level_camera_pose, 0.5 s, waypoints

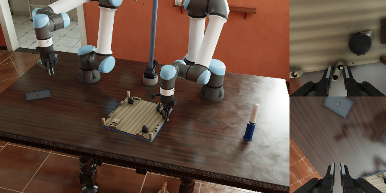R -508 799 1431, 0 100 0, 70 0 71, 11. L 124 1035 1349, 1 100 0, 55 -1 83, 24. Camera 1075, 0 56 83, 100 -1 0
R373700608500600500570500571011 L531759587501600500555499583024

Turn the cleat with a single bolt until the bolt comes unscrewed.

L532759588501600501539499592019
